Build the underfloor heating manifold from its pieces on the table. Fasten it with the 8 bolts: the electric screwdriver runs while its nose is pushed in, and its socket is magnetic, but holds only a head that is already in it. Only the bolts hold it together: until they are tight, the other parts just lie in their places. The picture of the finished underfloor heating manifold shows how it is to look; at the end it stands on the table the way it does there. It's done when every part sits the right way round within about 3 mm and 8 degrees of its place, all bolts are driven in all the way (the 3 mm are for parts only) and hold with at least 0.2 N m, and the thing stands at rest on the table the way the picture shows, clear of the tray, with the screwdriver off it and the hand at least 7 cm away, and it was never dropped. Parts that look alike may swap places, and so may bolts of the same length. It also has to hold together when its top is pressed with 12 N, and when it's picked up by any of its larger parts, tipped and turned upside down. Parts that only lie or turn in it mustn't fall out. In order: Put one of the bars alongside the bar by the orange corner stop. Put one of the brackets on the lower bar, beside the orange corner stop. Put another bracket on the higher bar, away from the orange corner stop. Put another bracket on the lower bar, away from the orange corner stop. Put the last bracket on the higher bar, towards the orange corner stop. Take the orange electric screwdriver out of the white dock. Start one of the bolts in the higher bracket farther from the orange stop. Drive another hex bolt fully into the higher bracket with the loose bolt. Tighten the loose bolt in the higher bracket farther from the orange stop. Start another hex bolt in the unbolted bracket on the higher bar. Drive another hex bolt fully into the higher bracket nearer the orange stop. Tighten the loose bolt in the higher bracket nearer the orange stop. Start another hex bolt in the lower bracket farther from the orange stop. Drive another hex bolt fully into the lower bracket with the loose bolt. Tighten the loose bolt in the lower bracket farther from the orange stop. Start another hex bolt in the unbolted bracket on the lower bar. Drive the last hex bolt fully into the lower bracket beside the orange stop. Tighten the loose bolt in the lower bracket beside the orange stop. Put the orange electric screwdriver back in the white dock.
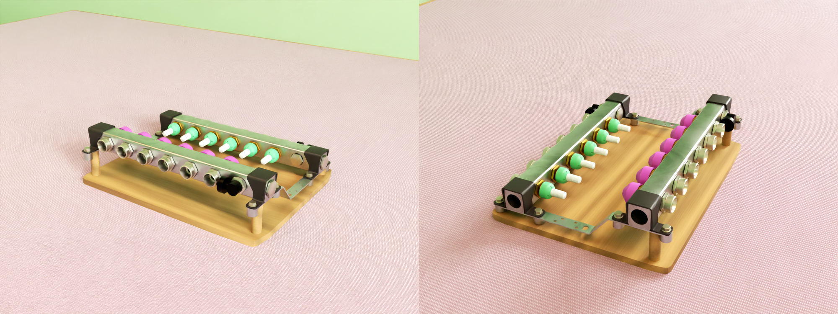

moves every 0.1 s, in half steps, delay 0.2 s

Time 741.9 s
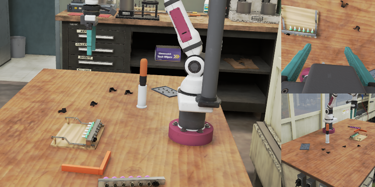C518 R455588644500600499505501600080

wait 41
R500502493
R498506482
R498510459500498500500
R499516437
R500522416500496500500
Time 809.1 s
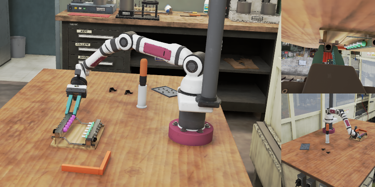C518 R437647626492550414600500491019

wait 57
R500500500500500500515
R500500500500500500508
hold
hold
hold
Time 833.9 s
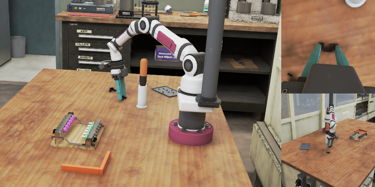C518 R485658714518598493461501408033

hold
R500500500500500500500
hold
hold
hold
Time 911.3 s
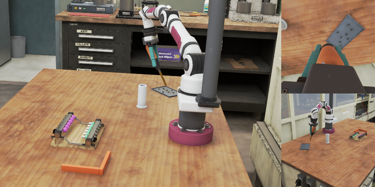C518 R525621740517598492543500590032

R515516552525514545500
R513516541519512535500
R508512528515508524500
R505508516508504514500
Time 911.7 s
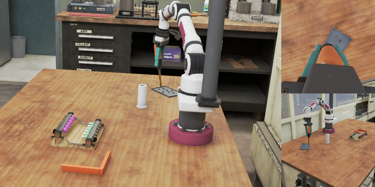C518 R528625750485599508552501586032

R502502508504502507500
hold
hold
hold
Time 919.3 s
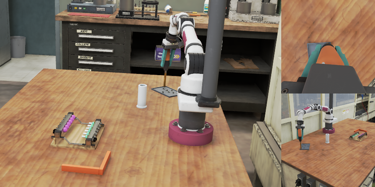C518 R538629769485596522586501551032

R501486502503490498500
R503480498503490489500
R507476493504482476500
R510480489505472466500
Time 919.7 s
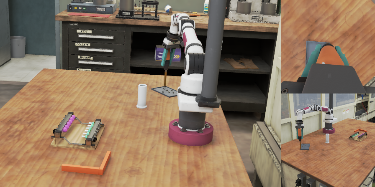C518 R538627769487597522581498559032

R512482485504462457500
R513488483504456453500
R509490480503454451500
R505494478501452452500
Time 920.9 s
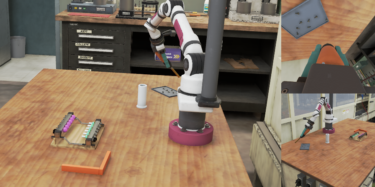C518 R539625758539582541474467591032

R467526466485444467500
R468534463482446471500
R469538460483448473500
R474536462484456477500
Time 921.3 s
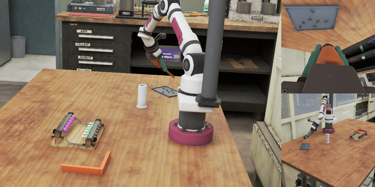C518 R533631751540577550434487574032

R482526471488468484500
R490516483492482491500
hold
hold
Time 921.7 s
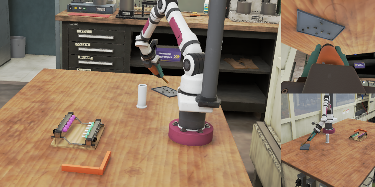C518 R529637745537576553417502556032

hold
R500498500500500500500
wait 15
R499500498
R497504499502500499500
R494510501503500498500
R490516504507500496500
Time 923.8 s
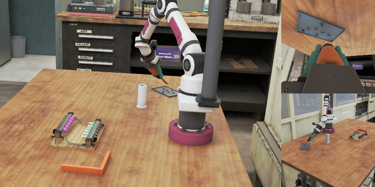C518 R528637745537576553417502556032

R487518506509498495500
R487520506509498495500
R487518506507500496500
R488518503507500496500
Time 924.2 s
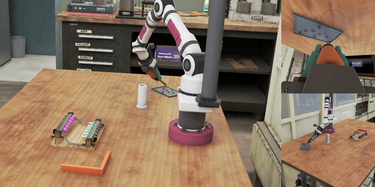C518 R526641746540572557417502555032

R490518504507500496500
R497514502507500496500
R499512503505500497500
R499508503505500497500
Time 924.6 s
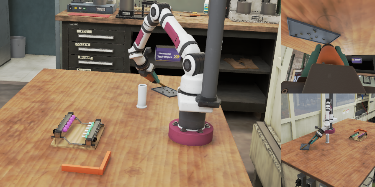C518 R525645747542568560417502556032

R500506504506502501500
R502504503508504509500
R502502503513508520500
R500502504521516534500
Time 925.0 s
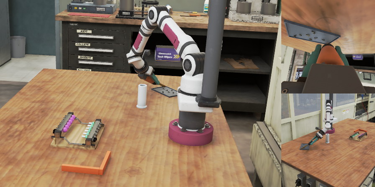C518 R525646748544564563418499558032

R499500506528524546500
R498500504531526551500
R499500503532526553500
R500500504532526553500
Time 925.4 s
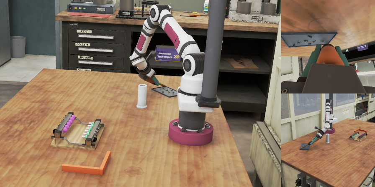C518 R525646748536563569433466566032

R500500504532528553500
R499500506533528550500
R500500504527524544500
R500498504519516531500
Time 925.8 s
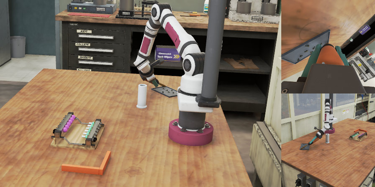C518 R524646748529556578465431563032

R500500504507506512500
R501500502494494494500
R501500502484484477500
R501502502474476462500
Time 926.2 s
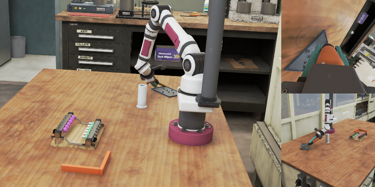C518 R524646749528554579476424560032

R501502502469472453500
R503502501465470451500
R503502501464470449500
R503502501464470449500
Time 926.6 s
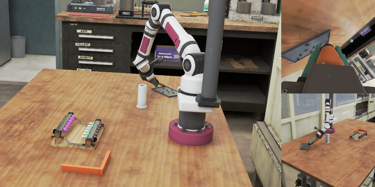C518 R524646748532561572445450567032

R503500501466470453500
R504500502468472456500
R504502502475478464500
R504502502486486481500
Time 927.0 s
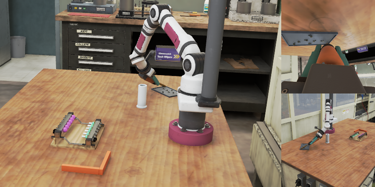C518 R525646748541565564422489561032

R502502503499496498500
R502500503510508517500
R499500503523518533500
R499500503530524545500
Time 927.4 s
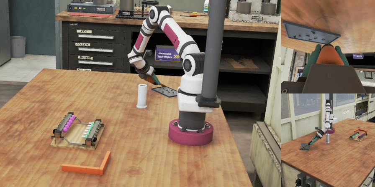C518 R525646748542565564420494559032

R500500504532526548500
R500500504534528552500
R500498504533528550500
R500500504527524544500
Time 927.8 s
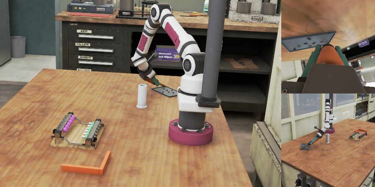C518 R525646748533562572440455566032

R502498503521518534500
R501498502513512520500
R500498500506506510500
R499496498
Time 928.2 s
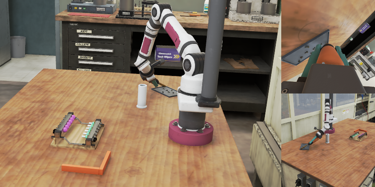C518 R524646749528557577462433564032

R499494494
R501490490497500499500
R505488485492498498500
R511484479487494498500
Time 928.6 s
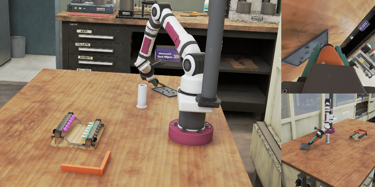C518 R524645747528558577464432564032

R512482478485494498500
R513484483487496498500
R508488490492496498500
R504494495496498500500
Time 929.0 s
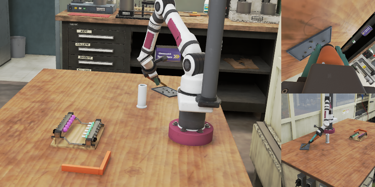C518 R527642743526564572460439569032

hold
hold
hold
hold
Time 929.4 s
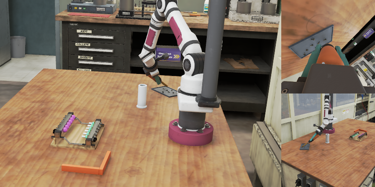C518 R527641743525566571460440569032

hold
hold
hold
hold
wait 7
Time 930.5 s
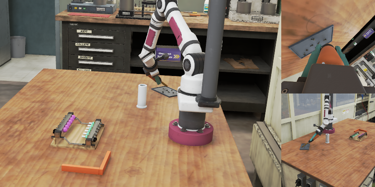C518 R527641743525566571460440569032

hold
hold
hold
hold
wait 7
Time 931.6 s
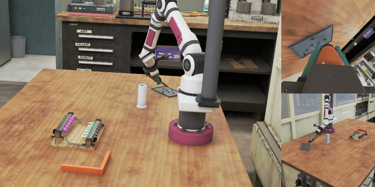C518 R527641743525566571460440569032

hold
hold
hold
hold
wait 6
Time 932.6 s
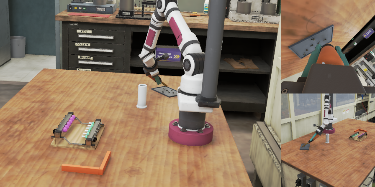C518 R527641743525566571460440569032

hold
hold
hold
hold
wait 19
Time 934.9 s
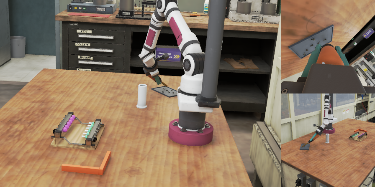C518 R527641743525566571460440569032

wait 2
R499496498
R492490495498498501500
R483480487497496502500
R468462475496494505500
R453448465493490507500
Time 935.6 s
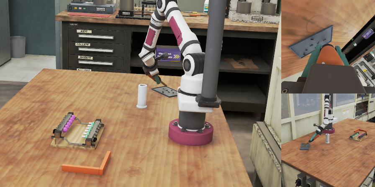C518 R525640742524567571459441570032

R438438456489486509500
R430434447486484511500
R426434440486484511500
R426436440485482509500
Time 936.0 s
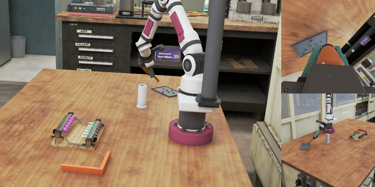C518 R514628733514573567457443570032

R427440434483482510500
R427444430481480511500
R429450426480480510500
R430456423479480508500
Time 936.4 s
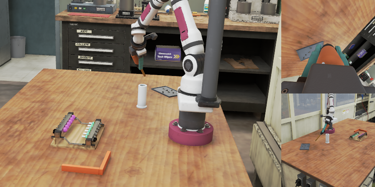C518 R499616719500580560452448570032

R428460420479478508500
R425464419477478509500
R426468414476478507500
R429472410475478506500
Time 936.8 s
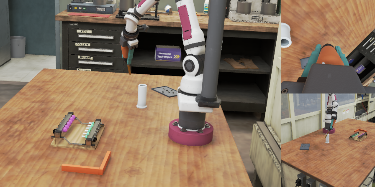C518 R484607703488588547444455570032

R431474406475476506500
R432476404474476504500
R435482401474476504500
R439488401475476501500
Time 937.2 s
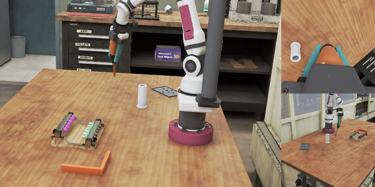C518 R470602684480593529435465567032

R440492398474476500500
R442496395473476498500
R444506393472476496500
R447514394474476495500
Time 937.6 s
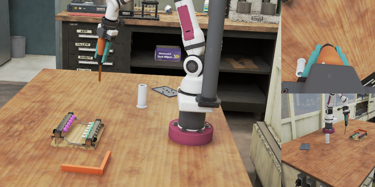C518 R458601663478597509424477560032

R451526397474476495500
R454534399475476494500
R457542407477478493500
R461546414480480494500
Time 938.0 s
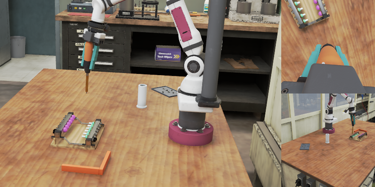C518 R448606642482598488414490549032

R473544432484486493500
R483538454488490496500
R492528475
R496518486497496499500
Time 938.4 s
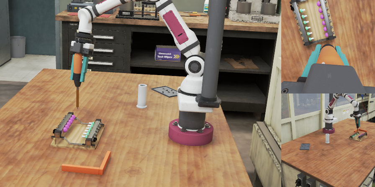C518 R442614628489596476408500540032

hold
hold
hold
hold
